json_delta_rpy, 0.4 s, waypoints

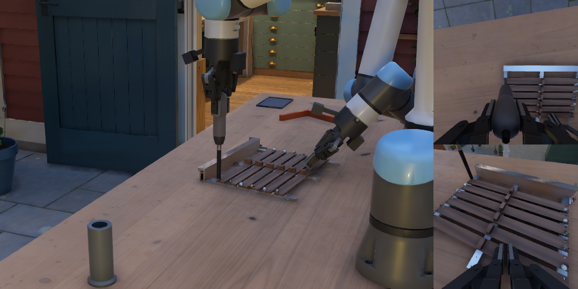R 308 1 38, 62 17 -76, 26 -97 -1, 6. L 494 161 194, 0 1 -100, -14 -99 -1, 34. Camera 13 1418 513, 35 -89 -29, -93 -37 1

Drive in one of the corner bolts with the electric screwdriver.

{"right": {"position": {"x": 0.2, "y": -0.1, "z": -5.9}, "rotation": {"roll": -0.1, "pitch": 0.6, "yaw": 0.1}, "grip": 0.09}, "left": {"position": {"x": 0.1, "y": 0.0, "z": -5.9}, "rotation": {"roll": -0.1, "pitch": 0.0, "yaw": 0.0}, "grip": 0.28}}
